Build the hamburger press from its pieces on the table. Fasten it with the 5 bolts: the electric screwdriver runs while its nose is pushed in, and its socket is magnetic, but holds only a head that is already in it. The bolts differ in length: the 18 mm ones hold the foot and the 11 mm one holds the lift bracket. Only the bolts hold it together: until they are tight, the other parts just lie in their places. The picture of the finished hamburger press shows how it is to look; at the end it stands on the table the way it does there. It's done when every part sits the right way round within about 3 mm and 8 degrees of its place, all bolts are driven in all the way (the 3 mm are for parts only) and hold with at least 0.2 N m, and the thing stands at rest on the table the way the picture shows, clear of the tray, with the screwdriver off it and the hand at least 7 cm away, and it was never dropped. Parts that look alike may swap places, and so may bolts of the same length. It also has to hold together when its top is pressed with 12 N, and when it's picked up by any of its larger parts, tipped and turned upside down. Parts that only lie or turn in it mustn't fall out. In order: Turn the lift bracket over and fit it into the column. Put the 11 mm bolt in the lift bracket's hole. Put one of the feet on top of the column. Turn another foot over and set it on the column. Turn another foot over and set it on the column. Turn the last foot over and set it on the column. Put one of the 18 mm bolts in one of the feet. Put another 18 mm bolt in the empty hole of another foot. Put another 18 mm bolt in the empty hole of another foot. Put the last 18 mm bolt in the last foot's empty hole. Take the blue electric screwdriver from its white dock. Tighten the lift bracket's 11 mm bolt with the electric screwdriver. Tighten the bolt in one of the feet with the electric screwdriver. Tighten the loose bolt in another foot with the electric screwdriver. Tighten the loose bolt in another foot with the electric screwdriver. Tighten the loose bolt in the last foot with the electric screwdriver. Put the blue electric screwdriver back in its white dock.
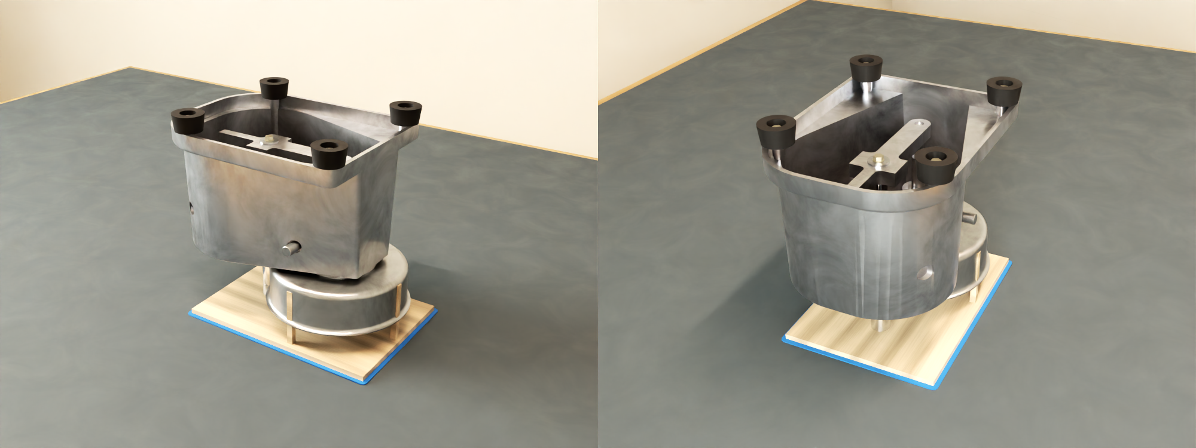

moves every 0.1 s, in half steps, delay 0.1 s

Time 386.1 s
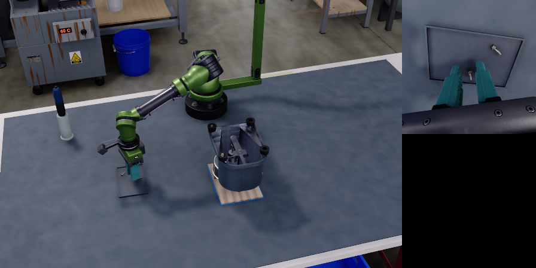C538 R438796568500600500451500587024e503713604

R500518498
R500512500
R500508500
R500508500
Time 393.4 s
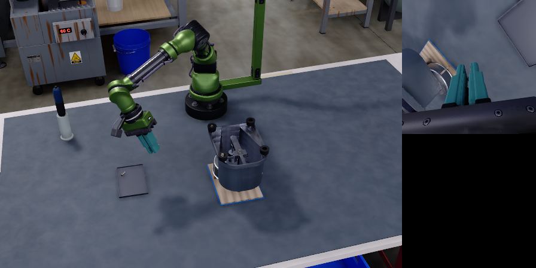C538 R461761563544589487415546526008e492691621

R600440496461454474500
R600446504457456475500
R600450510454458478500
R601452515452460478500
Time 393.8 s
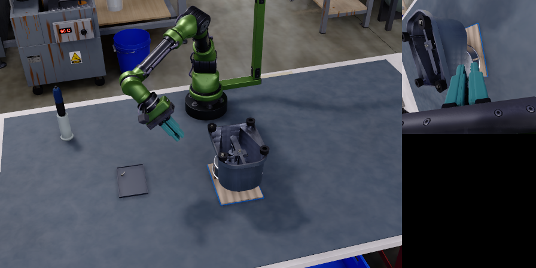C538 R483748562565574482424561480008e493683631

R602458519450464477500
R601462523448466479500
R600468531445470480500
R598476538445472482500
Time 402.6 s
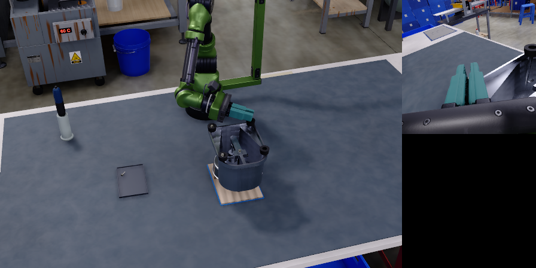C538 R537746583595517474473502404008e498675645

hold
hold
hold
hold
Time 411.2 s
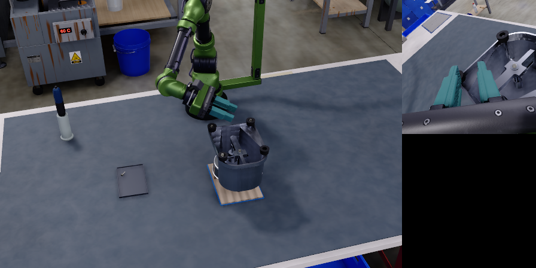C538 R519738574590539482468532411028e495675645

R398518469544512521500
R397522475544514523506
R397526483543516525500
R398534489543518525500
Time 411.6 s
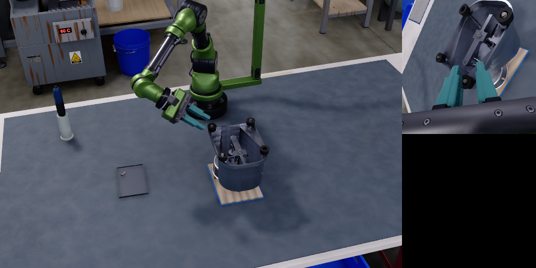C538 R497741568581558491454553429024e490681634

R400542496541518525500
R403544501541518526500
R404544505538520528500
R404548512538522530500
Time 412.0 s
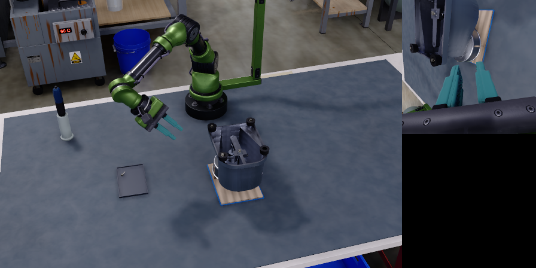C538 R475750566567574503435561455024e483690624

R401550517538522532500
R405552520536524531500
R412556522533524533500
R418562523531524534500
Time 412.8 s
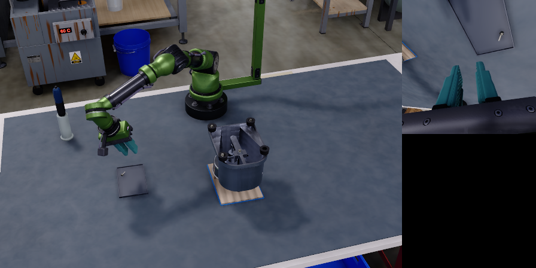C538 R436775575532591528405529513024e475710610

R469576511520520529500
R486560505513516524500
R495540503508510516500
R500520502504504509500
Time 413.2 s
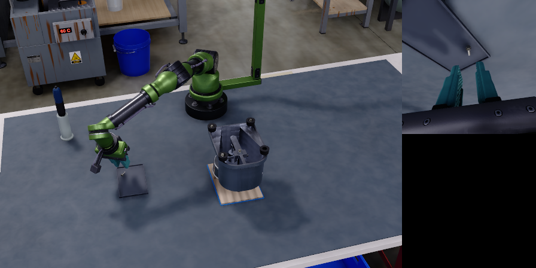C538 R429791578517591538405505530024e477720605

hold
hold
R500500500
hold
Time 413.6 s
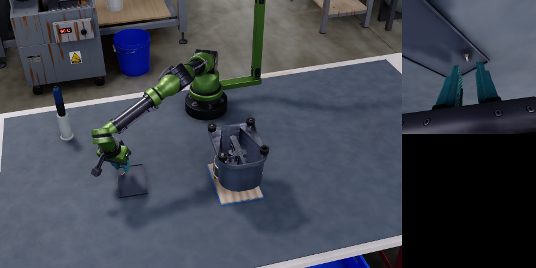C538 R429794578514591539405500532024e479721604

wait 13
R500500500500500500489
R500506498500504500500
R501518496498510500500
R499520496498510500500
R499516498
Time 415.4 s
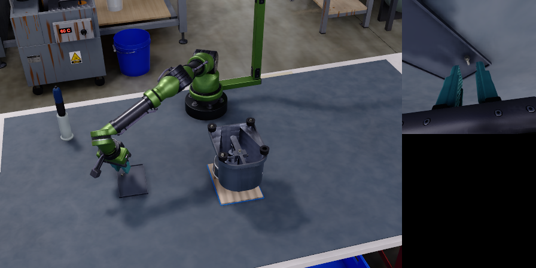C538 R429796578516591538407501536017e478722603

R500510500
R500508500
R500506500
R500506500
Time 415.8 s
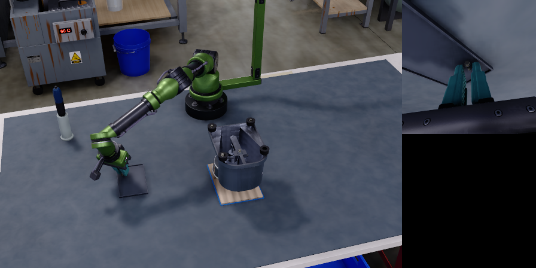C538 R429798577516591538407501537013e477724603

hold
R500502500500500500487
hold
hold
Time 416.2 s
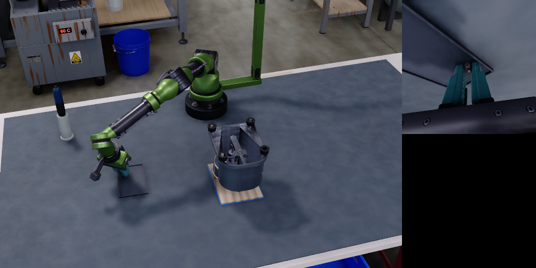C538 R429799577516591538407501537013e477724603

hold
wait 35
R500498500
R500490500500496500500
R500484500500488500500
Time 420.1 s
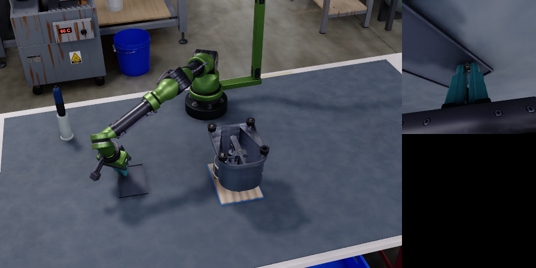C538 R428799577516591538407501537008e477724603

R502484500500474500500
R501488502500462500500
R501496502500456500500
R501502504502454500500
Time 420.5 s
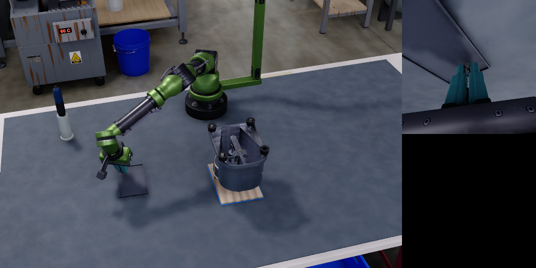C538 R429796578507591540401501515008e481721603

R501506502502458500500
R500508500500470500500
R500510498500484500500
R502512499500492500500
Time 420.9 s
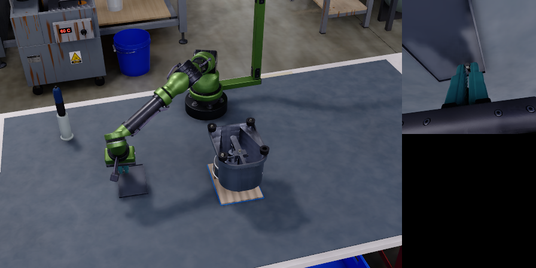C538 R429797578496591541401501488008e486718603

R502510499
R502506500500500500514
R500504500500500500508
hold
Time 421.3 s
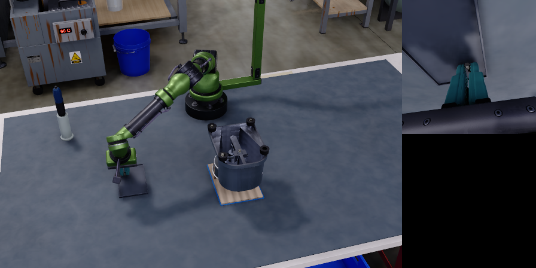C538 R429799578495591541401501486008e486719603

hold
hold
hold
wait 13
R500502500498500500500
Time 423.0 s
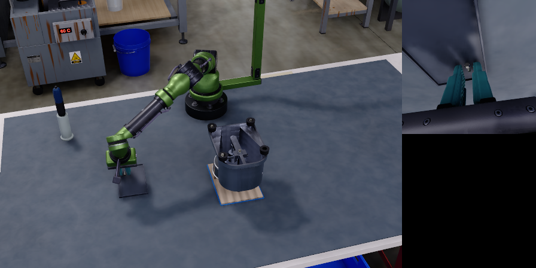C538 R429799578495591541401501486016e486719603

R501502496492500498500
R502504492484500496500
R503504486478500497500
R504504483472500497500
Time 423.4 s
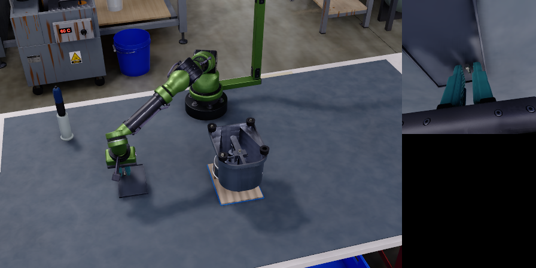C538 R429799577496594533401501486016e486716604

R505504481468498496500
R504504483468498494500
R503502486472500495500
R501502488476500498500
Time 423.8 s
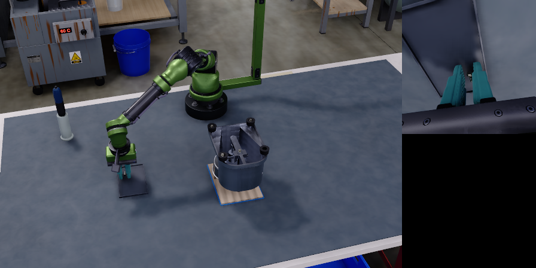C538 R430800573500599511401501485016e486708608

R499502494484500498500
R499500496490500498500
hold
R500500500498500500484
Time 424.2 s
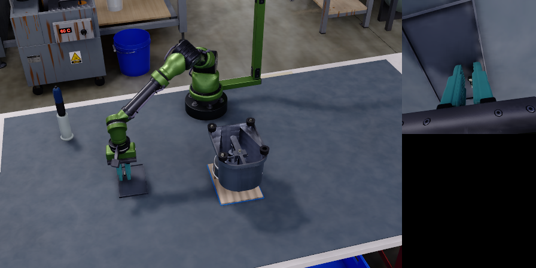C538 R430800572501600500401501485016e485704611

hold
hold
hold
hold
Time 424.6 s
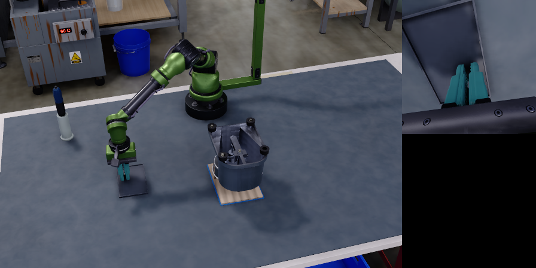C538 R430800572501600499401501485008e485704611

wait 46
R500494500500498502500
R500480500500494502500
R500466500499484504500
R502460499498468508500
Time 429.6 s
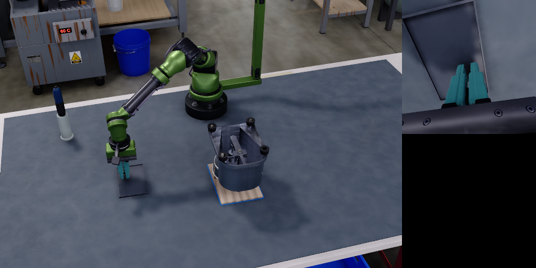C538 R430797572500600499402500482008e485703612

R507452496499454514500
R514444493500444518500
R520440495502438519500
R526442494503436519500
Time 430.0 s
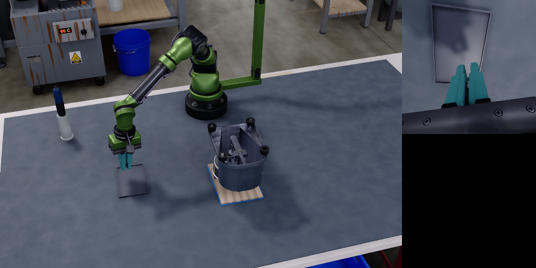C538 R432786571489599496416489448008e490695617

R531444493503438519500
R537446493505438522500
R543448492509438523500
R546452491513438524500
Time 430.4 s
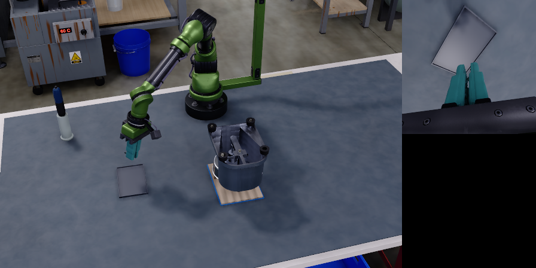C538 R440774570476597491452480414008e498685627

R546454491515440524500
R546454489515440524500
R548456489517440525500
R550458490519442525500
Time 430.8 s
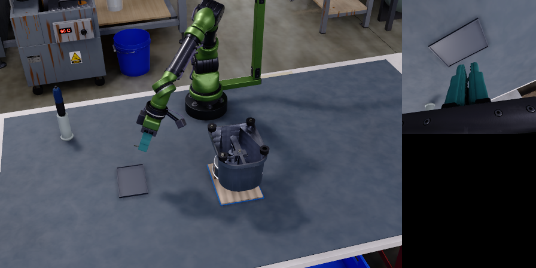C538 R450764567464592487500486401008e505679636

R552460490520444528500
R554464489522444528500
R557468487524446529500
R558470490528446529500
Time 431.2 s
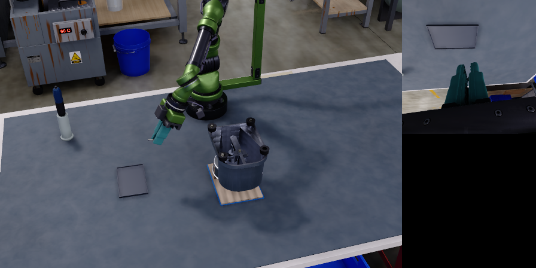C538 R461755565452586482543506410008e510676643

R558470490530448530500
R559472486530450530500
R559472486532450530500
R559472488534450531500
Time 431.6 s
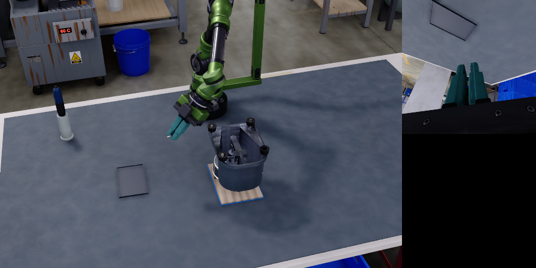C538 R474749562440577479569536438008e514676647

R560472490533454533500
R560474490535456533500
R559474486537456534500
R559478486539458534500
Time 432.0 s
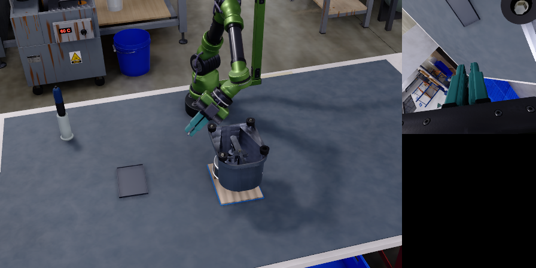C538 R487742560431567475572566477008e519677647

R561480486541460535500
R561482486543462535500
R561484486543462535500
R561484486545464536500e547526491
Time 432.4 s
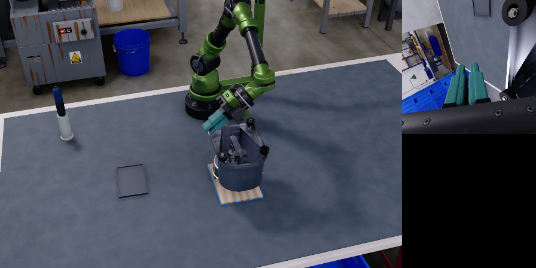C538 R501738557422556472552583521008e527680645

R559486486544466538500
R561488488546468538500
R561490488549472537500
R563492487549474537500
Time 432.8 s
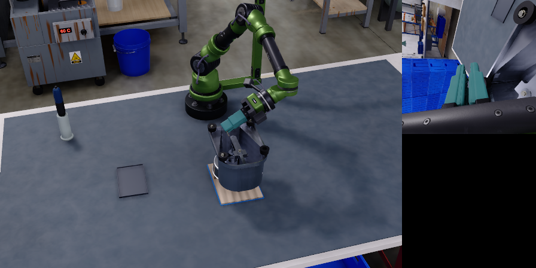C538 R514735554416544469519579559008e537686643

R564494483550474539500
R566496481550476539500
R566500481550480539500
R564504483552482540500
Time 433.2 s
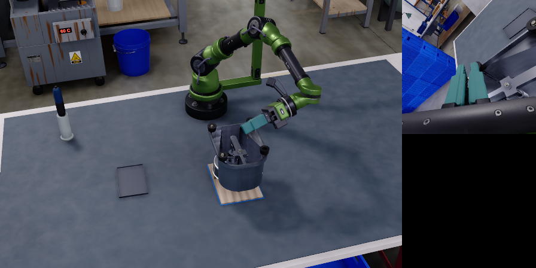C538 R529734550411531467487552584008e547696639

R557512485551484537500
R547520491545486534500
R534524494537490527500
R522526495528494519500
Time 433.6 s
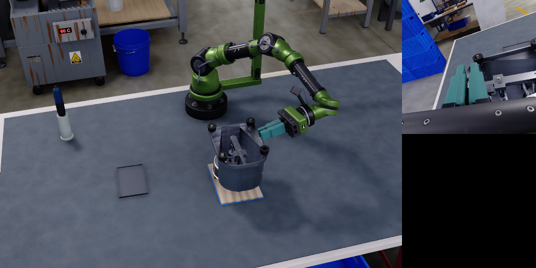C538 R540737548408518466468513594008e556710634

R509522496518496513500
R502518499
R500512498
R500506500
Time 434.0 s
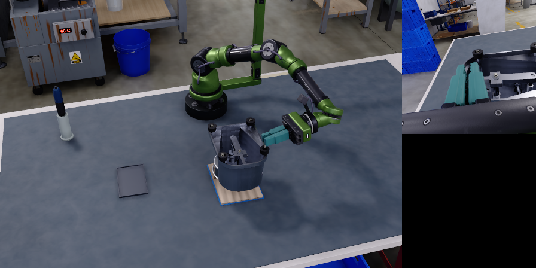C538 R542742547407515465465501594008e558715633

R500502500
hold
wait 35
R500502502
R499508504
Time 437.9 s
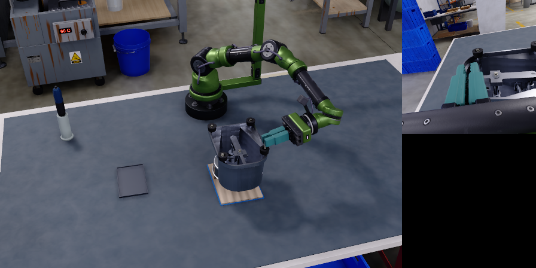C538 R542742547407515465465501594008e558715633

R499510504
R500508502
R500506500
R500506500
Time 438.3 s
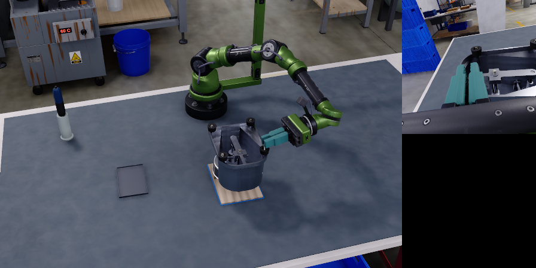C538 R542744548407515465465501594008e558715633

R500506500
R500506500
R500506500
hold
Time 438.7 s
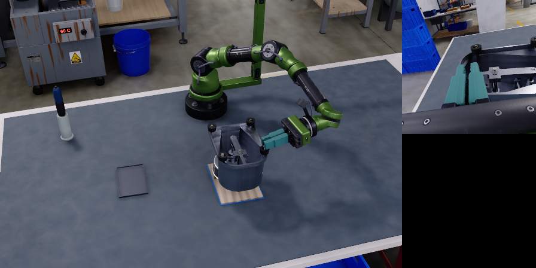C538 R542745548407515465465501594008e559716633

hold
hold
Re505504505
hold
hold
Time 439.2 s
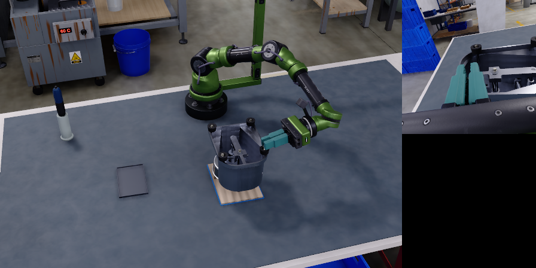C538 R542745548407515465465501594008e559716633

hold
R500502500
R500504500
R500504500500500500520
R500504500
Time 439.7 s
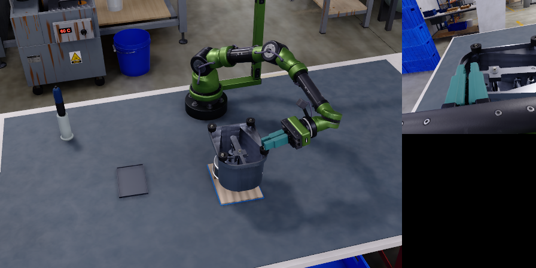C538 R542746548407515465465501594008e559717634

hold
R500500500
hold
hold
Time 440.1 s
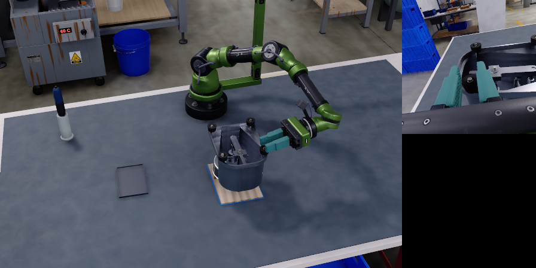C538 R542746548407515465465501594028e559717633

hold
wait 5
Re507506506
hold
hold
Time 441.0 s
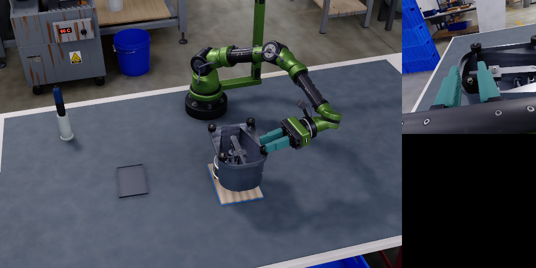C538 R542746548407515465465501594028e560717634

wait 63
R500498500
R498486501
R491472502500500498500
R471464507500504492500
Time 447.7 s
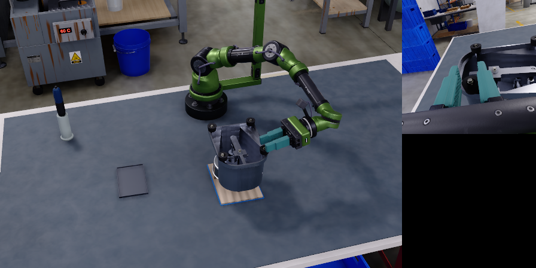C538 R542745548407515465465501594028e560717634

R445464515498508485500
R421470520496512483500
R407480527497514481500
R402490532497514481500
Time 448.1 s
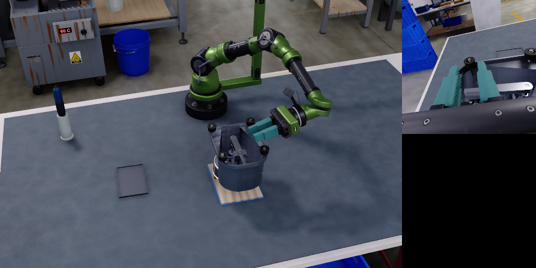C538 R531738551408523470470505595028e554705637

R401498533497514481500
R401500533497516481500
R401502533497518481522
R403502534498518483500
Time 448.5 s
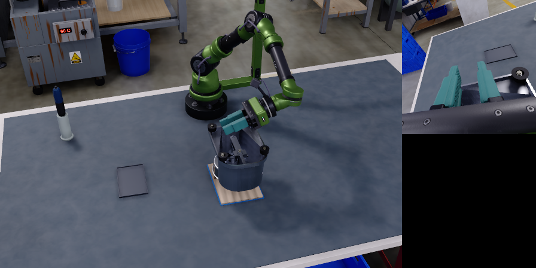C538 R509737558409536479482512598028e543691641

R406502532498518483500
R406506532498518483500
R404510532498518485500
R403514534499520485500
